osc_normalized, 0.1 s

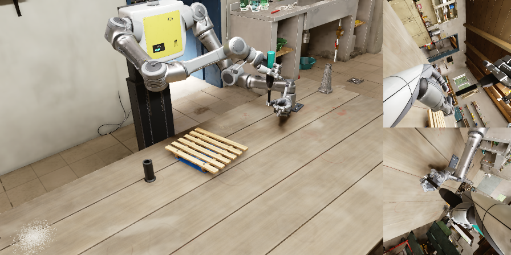R 752 163 326, 91 28 -31, -41 78 -47, 0, tips 25 80 121, 25 84 103, 6 48 80, -12 46 77. L 695 172 168, -19 -94 28, -98 20 3, 5, tips 17 -35 122, 19 -66 123, 7 -47 80, -11 -43 71. Base. Camera 1603 -912 876, -71 50 -50, 61 79 -7

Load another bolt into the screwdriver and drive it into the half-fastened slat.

[-0.002, -0.053, 0.010, 0.000, 0.000, 0.000, 1.00, 0.000, 0.000, 0.000, 0.000, 0.000, 0.000, 0.000, 0.000, 0.000, 0.000, 0.000, 0.000, -0.007, 0.102, -0.025, 0.067, -0.004, 0.000, 0.98, 0.006, -0.013, 0.000, 0.002, 0.022, 0.001, 0.000, 0.000, 0.000, 0.000, 0.000, 0.000, 0.000, 0.000, 0.000]
